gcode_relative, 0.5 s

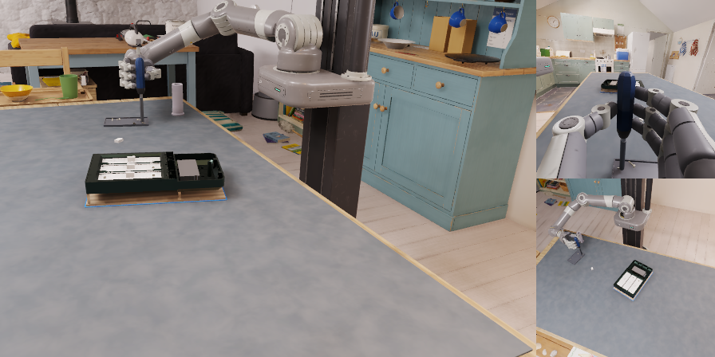R 494 -295 164, 16 99 -2, 99 -16 0, 21, tips 0 -24 175, 30 20 178, 0 20 178, -30 20 178. Base. Camera 809 1403 490, -40 -84 -37, -91 41 5

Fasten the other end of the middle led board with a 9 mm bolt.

G91 G1 X0.8 Y0.3 Z14.9 A0.0 B0.0 C0.0 S6.0
